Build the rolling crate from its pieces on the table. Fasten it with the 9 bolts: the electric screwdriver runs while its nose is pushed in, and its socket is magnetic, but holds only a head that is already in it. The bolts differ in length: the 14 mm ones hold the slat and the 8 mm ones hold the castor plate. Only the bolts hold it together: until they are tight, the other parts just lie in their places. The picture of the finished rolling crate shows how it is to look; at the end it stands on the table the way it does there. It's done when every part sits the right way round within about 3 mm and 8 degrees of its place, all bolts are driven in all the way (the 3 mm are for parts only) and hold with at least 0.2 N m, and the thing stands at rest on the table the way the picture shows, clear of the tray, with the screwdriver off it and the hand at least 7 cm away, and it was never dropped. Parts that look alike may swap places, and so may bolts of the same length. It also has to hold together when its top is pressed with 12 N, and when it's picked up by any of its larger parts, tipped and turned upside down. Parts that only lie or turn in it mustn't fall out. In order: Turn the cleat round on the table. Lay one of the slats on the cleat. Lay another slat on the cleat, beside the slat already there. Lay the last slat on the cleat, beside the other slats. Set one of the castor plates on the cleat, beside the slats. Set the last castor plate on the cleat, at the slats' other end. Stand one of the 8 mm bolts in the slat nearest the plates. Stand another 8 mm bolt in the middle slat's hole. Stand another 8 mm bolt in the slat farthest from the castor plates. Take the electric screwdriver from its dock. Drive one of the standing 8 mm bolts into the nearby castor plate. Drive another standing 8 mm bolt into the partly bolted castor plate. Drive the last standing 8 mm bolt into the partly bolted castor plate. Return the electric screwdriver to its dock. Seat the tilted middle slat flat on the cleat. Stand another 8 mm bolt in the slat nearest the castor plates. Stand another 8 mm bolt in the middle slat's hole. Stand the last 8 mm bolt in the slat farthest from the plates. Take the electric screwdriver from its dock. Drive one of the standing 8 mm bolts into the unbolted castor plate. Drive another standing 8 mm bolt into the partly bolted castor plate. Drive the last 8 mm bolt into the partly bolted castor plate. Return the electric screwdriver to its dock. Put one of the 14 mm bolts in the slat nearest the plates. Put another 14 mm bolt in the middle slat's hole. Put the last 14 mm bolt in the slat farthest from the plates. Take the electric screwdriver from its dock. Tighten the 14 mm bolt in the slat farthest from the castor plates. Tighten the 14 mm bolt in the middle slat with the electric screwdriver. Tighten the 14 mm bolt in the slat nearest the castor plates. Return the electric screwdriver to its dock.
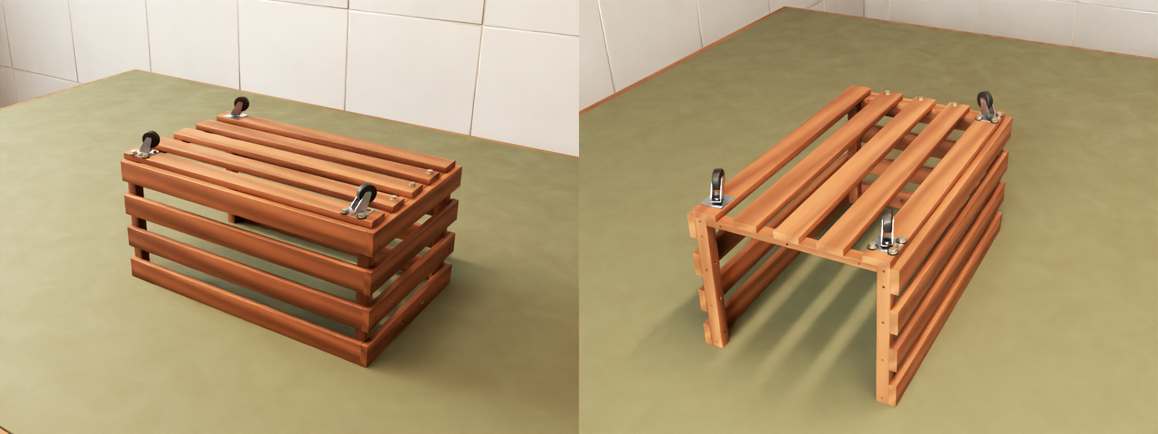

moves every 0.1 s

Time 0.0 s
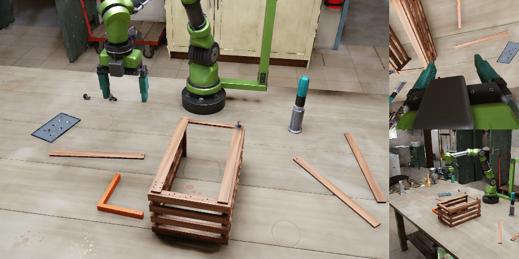C538 R450635460499600501401499515094e488576528

hold
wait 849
R502498499500500500460
R507494496500500500460
R514493491500501500460
R522498485500501500460
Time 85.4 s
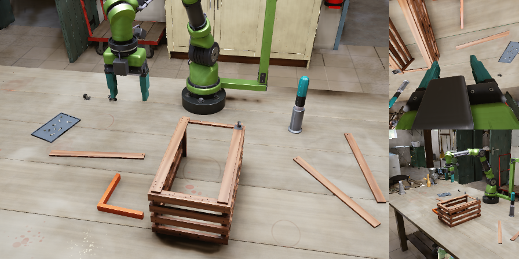C538 R454633457499600501401499516067e489576527

R530505479500501500463
R536512476500502500500
R537519475500502500500
R536526474500502500500
R531532477
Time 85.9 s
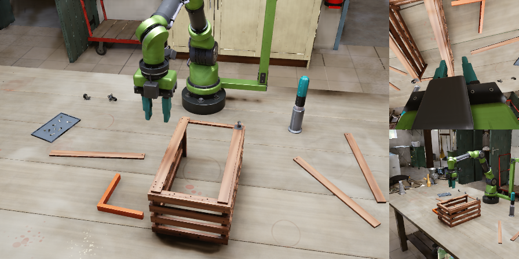C538 R474643444499600501402499519037e493578520

R524535483
R516534489499501500500
R507530494
R502523497
R500515499
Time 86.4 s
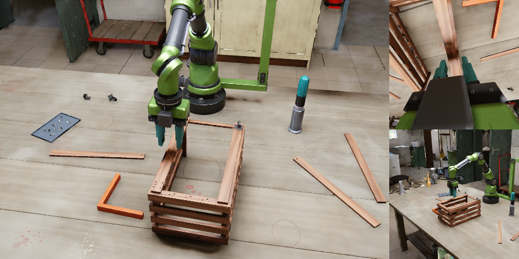C538 R480659439499600500402499520037e493582514

R500508499
hold
hold
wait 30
R500501500
R500504501
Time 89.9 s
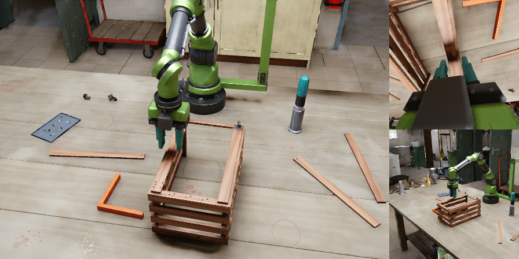C538 R480661439499600500402499520037e493582513

R501507501
R501509500
R501510500
R500511500
R500511500
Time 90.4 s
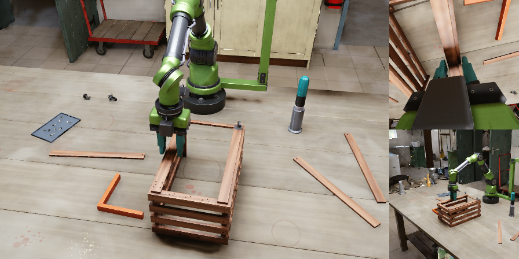C538 R480666439499600500402499520037e493583512

R499508500
R499505500
hold
hold
R500500500500500500462
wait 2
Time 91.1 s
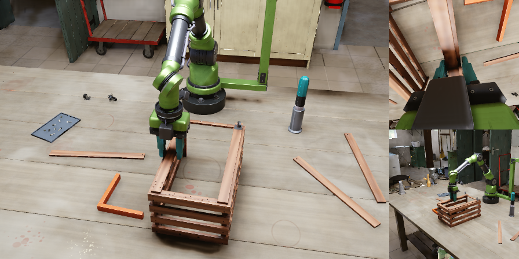C538 R480668439499600500402499520037e493583511

hold
hold
hold
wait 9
R500499499500498499500
R500499498500497499500
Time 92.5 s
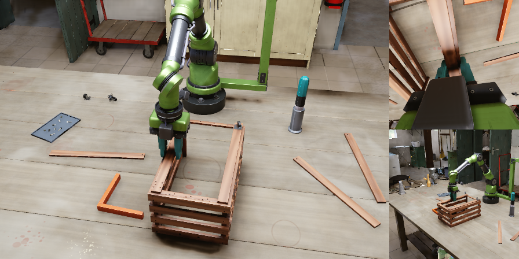C538 R480668439499600500402499520030e493583511

R500499497500496499500
R500499497500495500500
R500499496500493499500
R500499495500492500500
R500499494500491500500
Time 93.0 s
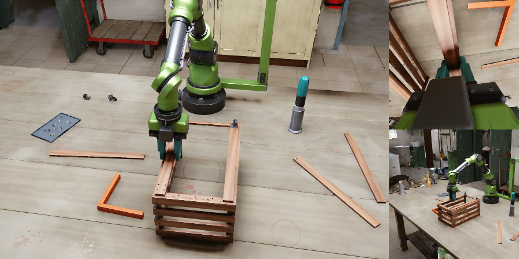C538 R480668437499600500401499511030e492585510

R500499493500489499500
R500499493500488499500
R500499492500489499500
R500499492500489499500
R501499493500489499500
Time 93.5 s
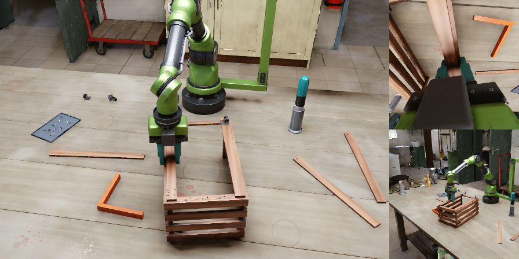C538 R479668433499600500400499490030e491587506

R503499493500489499500
R502499492500489500500
R502499492500489500500
R502499493500488499500
R502499493500488499500
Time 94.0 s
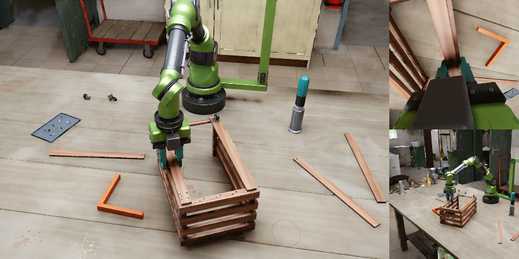C538 R480668429499600500405499470030e490590503

R503499493500489499500
R504499493500489500500
R504499493500489499500
R503499494500489499500
R504498494500489500500
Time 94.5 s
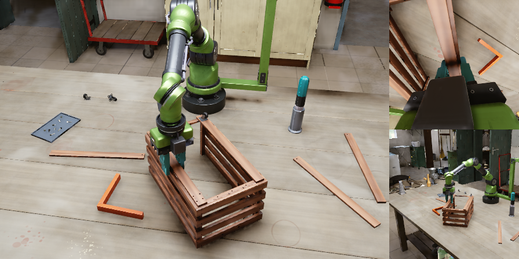C538 R482668425499600500413499451030e489593501

R505499493500489499500
R505499494500489499500
R504499494500489499500
R505499494500489499500
R505499494501490499500
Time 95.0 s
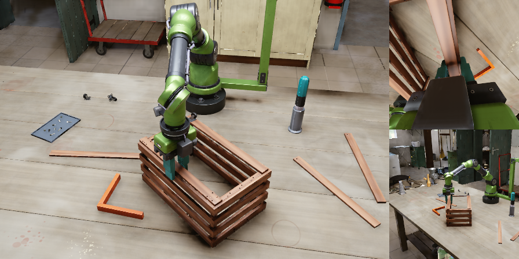C538 R484668422499600500424499435030e490595498

R505499494501489500500
R506499495500489499500
R506499496500489499500
R505499495501489500500
R506499495501490500500
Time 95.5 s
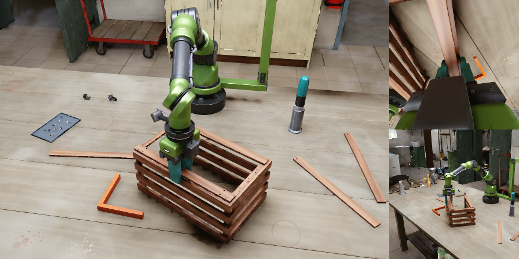C538 R488668418499600499441499419030e490598495

R507499497501490499500
R506500497501490499500
R505499497500491500500
R505499498500493500500
R505499498501493500500
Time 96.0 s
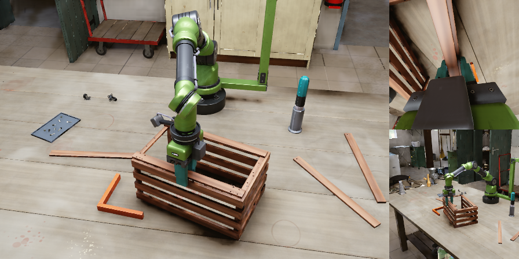C538 R491668416499600499455499411030e491600494

R504499499501494500500
R503499499501495500500
R502500500501496499500
R502500501
R501500501501499500500
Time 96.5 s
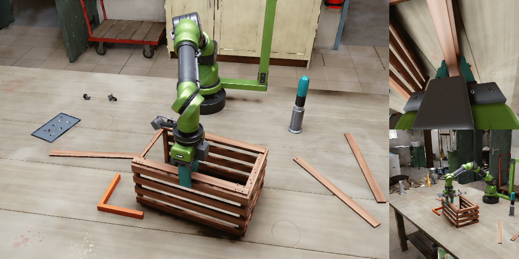C538 R492668416499600499463499407030e491600493

R501500501501499500515
R500500501501500500507
hold
hold
hold
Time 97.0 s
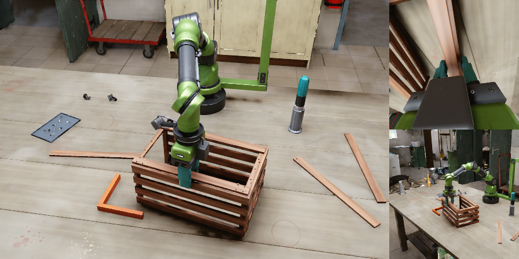C538 R492668416499600500463499407037e492600493

hold
hold
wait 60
R500498500
R500494501
R500490501
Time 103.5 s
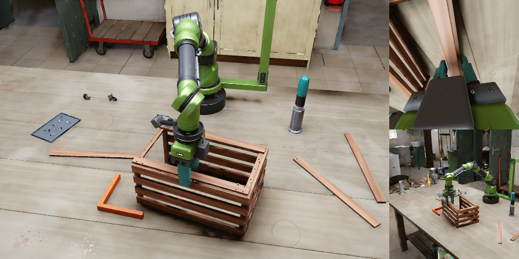C538 R492667416499600500463500407037e492600493

R500489500
R500488499
R500486500
R497483502500499500500
R493481505500498500506
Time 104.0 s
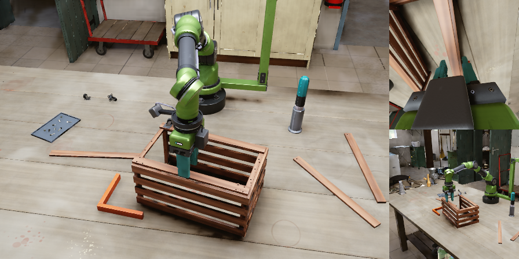C538 R491658417499600500464500407037e492599494

R484483513500497500500
R474486521500496500500
R467491528500496500500
R462496533500495500500
R460501534501495500500
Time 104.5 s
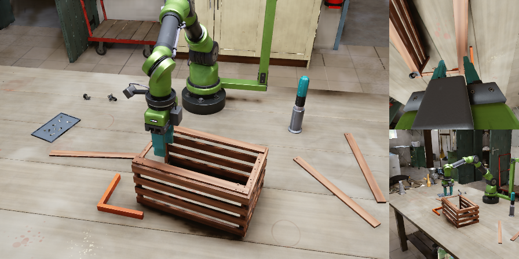C538 R477653429499600500471499404043e486589506

R459506534501496500500
R459508533500496500500
R459509533500495500500
R460512533501495500500
R461514533501496500500
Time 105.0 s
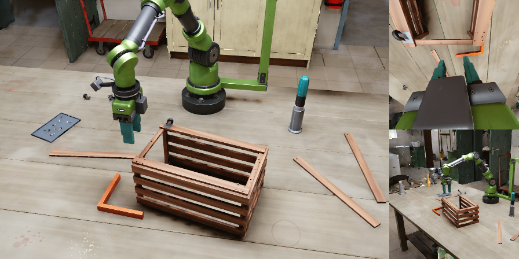C538 R452659449499600501481500402043e479583518

R462516532500496500500
R463517531500496500500
R463519530500496500500
R462522529500496500500
R463527528500496501500
